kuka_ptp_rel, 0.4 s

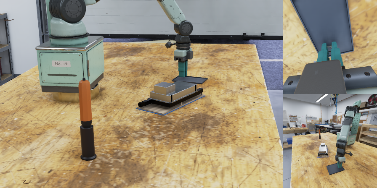R joints -46 65 -10 83 17 34 47, 428 316 26, 0 0 -100, -35 -94 0, 11. Camera 637 -1728 570, -19 94 -30, 98 19 -2

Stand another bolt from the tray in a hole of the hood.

PTP_REL {A1 1.40, A2 -0.85, A3 1.07, A4 2.69, A5 0.18, A6 -2.22, A7 -1.86}
GRIP(8.3)
